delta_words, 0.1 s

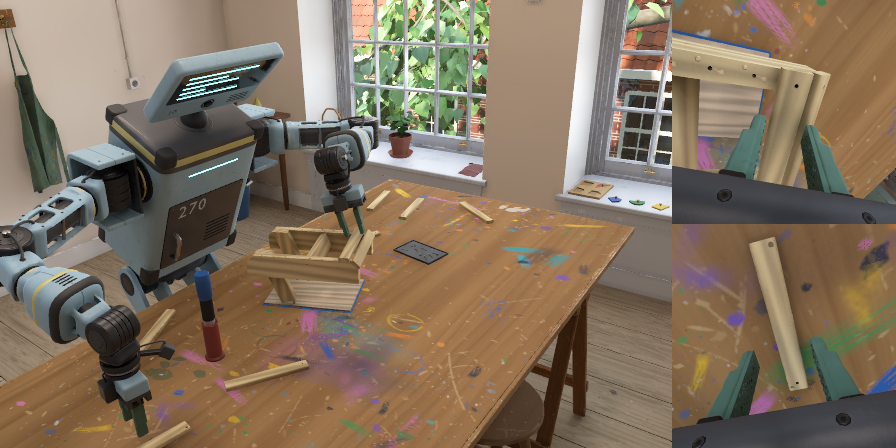R -430 786 895, 0 100 0, 66 0 -75, 50. L 12 682 1501, 25 97 -7, 93 -26 -24, 35. Base. Camera 868, -2 40 92, 100 6 0

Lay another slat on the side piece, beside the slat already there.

R right 1 down 3 away 1 tipaway 0 L right 0
